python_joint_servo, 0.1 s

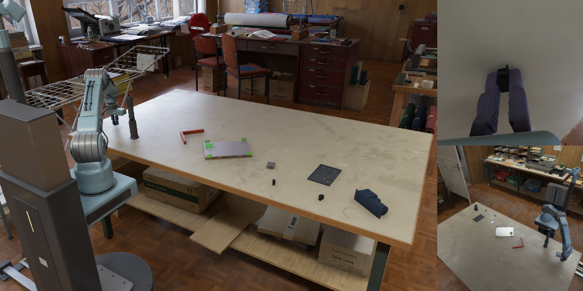R joints -40 60 0 63 -18 67 7, 565 434 780, 0 1 -100, -26 96 1, 11. Torso joints 429. Base. Camera -699 -1091 1543, 76 48 -44, 53 -85 -2
arm.servo_j([-0.705, 1.041, 0.007, 1.092, -0.323, 1.173, 0.121])
arm.gripper.move(0.011)
torso.move(0.429)
base.move(0.000, 0.000, 0.000)

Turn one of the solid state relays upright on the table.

arm.servo_j([-0.705, 1.043, 0.007, 1.092, -0.322, 1.170, 0.122])
arm.gripper.move(0.006)
